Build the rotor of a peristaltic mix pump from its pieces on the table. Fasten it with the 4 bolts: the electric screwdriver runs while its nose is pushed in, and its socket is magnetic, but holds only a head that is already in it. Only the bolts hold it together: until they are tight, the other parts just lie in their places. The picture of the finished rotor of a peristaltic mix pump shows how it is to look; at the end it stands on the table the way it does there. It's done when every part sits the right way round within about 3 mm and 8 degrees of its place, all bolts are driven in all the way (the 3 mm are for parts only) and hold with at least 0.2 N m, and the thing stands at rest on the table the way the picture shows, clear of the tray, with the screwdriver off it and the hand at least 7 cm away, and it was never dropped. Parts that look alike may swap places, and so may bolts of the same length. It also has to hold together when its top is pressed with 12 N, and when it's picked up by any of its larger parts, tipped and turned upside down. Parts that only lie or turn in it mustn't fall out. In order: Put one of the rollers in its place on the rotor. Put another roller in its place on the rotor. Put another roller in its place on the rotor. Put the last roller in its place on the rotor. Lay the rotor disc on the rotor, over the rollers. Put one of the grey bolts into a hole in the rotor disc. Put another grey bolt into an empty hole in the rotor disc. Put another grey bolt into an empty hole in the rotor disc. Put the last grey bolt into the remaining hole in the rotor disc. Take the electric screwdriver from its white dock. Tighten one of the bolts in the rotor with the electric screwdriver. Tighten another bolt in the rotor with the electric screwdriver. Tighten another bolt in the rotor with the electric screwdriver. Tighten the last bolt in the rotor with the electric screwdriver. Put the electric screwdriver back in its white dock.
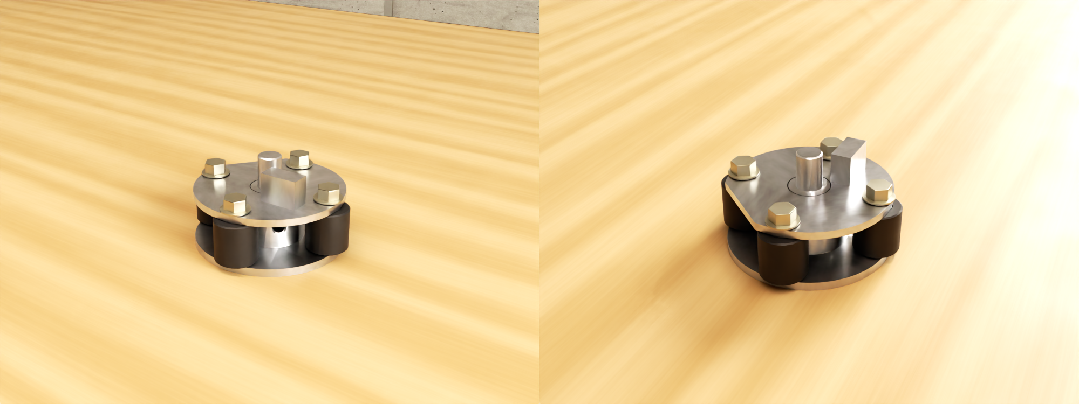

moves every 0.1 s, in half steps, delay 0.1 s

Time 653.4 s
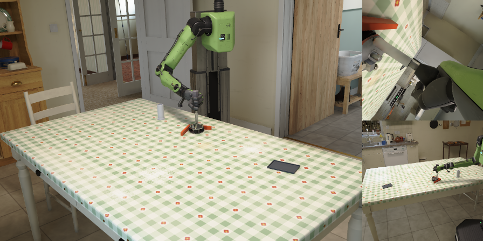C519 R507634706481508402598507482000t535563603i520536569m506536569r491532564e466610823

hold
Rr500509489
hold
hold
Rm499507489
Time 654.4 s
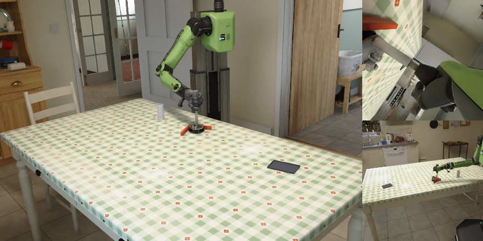C519 R507634706481508402598507482000t535563603i520536569m505536569r491532564e466610823

R496510499503502500500
R493516499m500508489
R493520496503502500500
hold
R496514499501502501500m501507489
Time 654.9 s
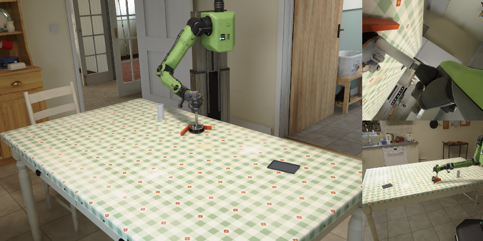C519 R507635706480509402598506480000t535563603i520536569m505536569r491532564e467611823

hold
R497514497
hold
Rr500508488
hold
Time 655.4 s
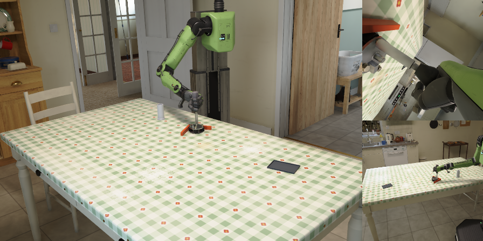C519 R507636706479509403598506480000t535563603i520536569m506536569r491532564e467611823

hold
hold
R496514499
hold
hold
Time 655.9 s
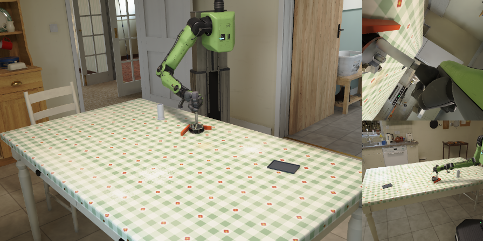C519 R507636706480509403598506480000t535563603i520536569m506536569r491532564e467611823

hold
hold
R497514497
hold
hold
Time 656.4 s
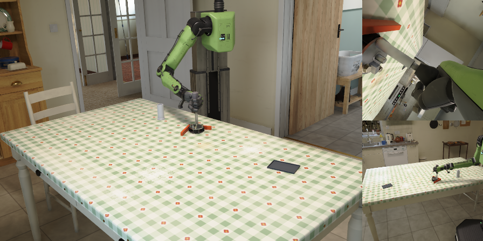C519 R507637706479509403598506480000t535563603i520536569m506536569r491532564e468611823

hold
Rt499502499m500507488
Rr500508487
R493514504
R493514504
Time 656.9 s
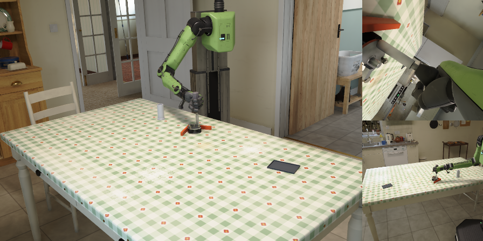C519 R507636705479508403598505480000t535563602i520537570m505536569r491532564e469612822

hold
hold
Ri502509487
hold
Rr499508488
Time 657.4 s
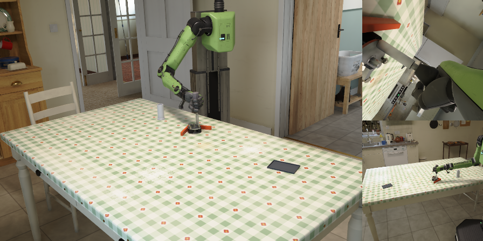C519 R507636705479508403598505479000t535563603i520537570m505536569r491532564e469612823

hold
hold
hold
hold
hold
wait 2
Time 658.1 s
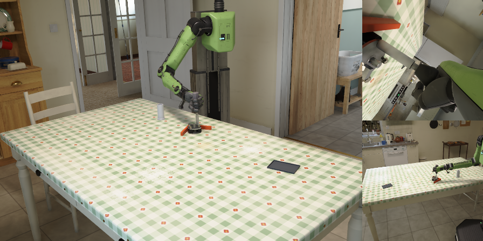C519 R507636705479509403598505479000t535563603i520537570m505536569r491532564e469612823

hold
Ri501509487
hold
hold
hold
hold
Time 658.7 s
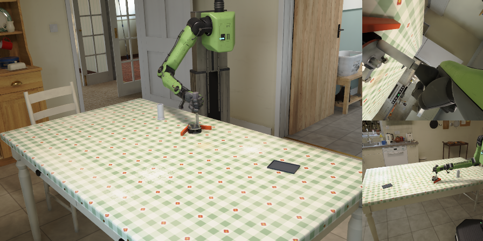C519 R507636705479509403598505479000t535563602i520537570m505536569r491532564e469612823

hold
hold
Ri501509486
hold
hold
hold
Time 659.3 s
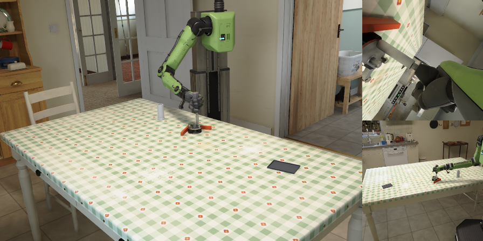C519 R507636705479509403598505479000t535563603i520537569m505536569r491532564e469612823

Rr500509488
hold
hold
hold
hold
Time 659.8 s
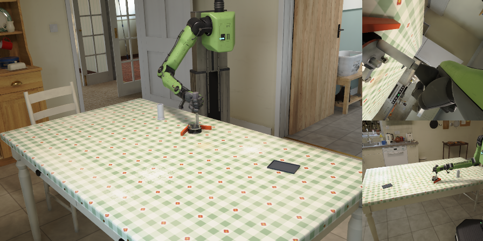C519 R507636705479509403598505479000t535563603i520537569m505536569r491532564e469612823

hold
hold
hold
hold
hold
hold
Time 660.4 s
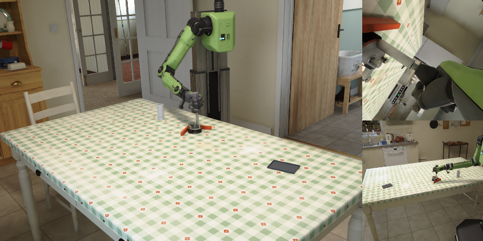C519 R507636705479509403598505479000t535563603i520537569m505536569r491532564e469612823

hold
hold
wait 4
R493512504i502509486
R496506502502500504500
R500502497502502504500
